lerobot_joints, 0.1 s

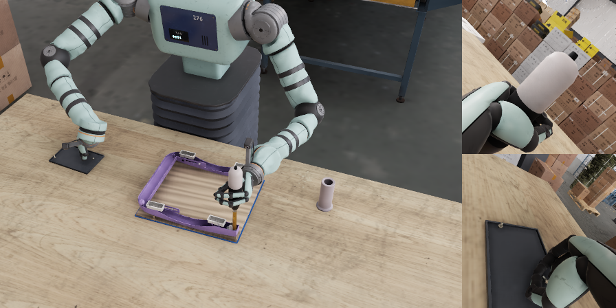R joints 64 41 -78 85 125 -139 -105, 431 -241 7, 12 -12 -99, -74 -67 0, 0, tips 15 33 90, 16 44 91, 6 38 55. L joints 13 36 -6 99 6 -12 128, 590 303 179, 71 -71 1, -71 -71 4, 0, tips 13 -32 102, 17 -37 103, 3 -36 101. Torso joints 241. Base. Camera 1477 688 1132, -71 -28 -64, -37 93 1
{"right_j1.pos": 64.0, "right_j2.pos": 40.8, "right_j3.pos": -77.7, "right_j4.pos": 85.4, "right_j5.pos": 125.4, "right_j6.pos": -139.5, "right_j7.pos": -105.4, "right_grip.pos": 0, "right_thumb_x.pos": 14.6, "right_thumb_y.pos": 33.0, "right_thumb_z.pos": 89.9, "right_index_x.pos": 16.0, "right_index_y.pos": 43.8, "right_index_z.pos": 91.5, "right_middle_x.pos": 5.7, "right_middle_y.pos": 37.5, "right_middle_z.pos": 55.1, "left_j1.pos": 12.6, "left_j2.pos": 35.8, "left_j3.pos": -6.1, "left_j4.pos": 98.8, "left_j5.pos": 6.0, "left_j6.pos": -12.2, "left_j7.pos": 128.2, "left_grip.pos": 0, "left_thumb_x.pos": 12.6, "left_thumb_y.pos": -31.7, "left_thumb_z.pos": 101.9, "left_index_x.pos": 17.1, "left_index_y.pos": -36.6, "left_index_z.pos": 103.1, "left_middle_x.pos": 3.5, "left_middle_y.pos": -35.6, "left_middle_z.pos": 100.9, "t1.pos": 241.1, "forward.pos": 0.0, "left.pos": 0.0, "turn_left.pos": 0.0}

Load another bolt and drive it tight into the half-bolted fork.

{"right_j1.pos": 64.0, "right_j2.pos": 40.8, "right_j3.pos": -77.7, "right_j4.pos": 85.4, "right_j5.pos": 125.4, "right_j6.pos": -139.5, "right_j7.pos": -105.5, "right_grip.pos": 0, "right_thumb_x.pos": 15.5, "right_thumb_y.pos": 35.5, "right_thumb_z.pos": 88.4, "right_index_x.pos": 16.1, "right_index_y.pos": 41.0, "right_index_z.pos": 89.8, "right_middle_x.pos": 5.7, "right_middle_y.pos": 37.6, "right_middle_z.pos": 55.1, "left_j1.pos": 12.6, "left_j2.pos": 35.8, "left_j3.pos": -6.1, "left_j4.pos": 98.7, "left_j5.pos": 6.0, "left_j6.pos": -12.2, "left_j7.pos": 128.2, "left_grip.pos": 0, "left_thumb_x.pos": 19.6, "left_thumb_y.pos": -48.7, "left_thumb_z.pos": 94.9, "left_index_x.pos": 15.2, "left_index_y.pos": -15.7, "left_index_z.pos": 88.8, "left_middle_x.pos": 3.7, "left_middle_y.pos": -35.2, "left_middle_z.pos": 100.9, "t1.pos": 241.1, "forward.pos": 0.0, "left.pos": 0.0, "turn_left.pos": 0.0}
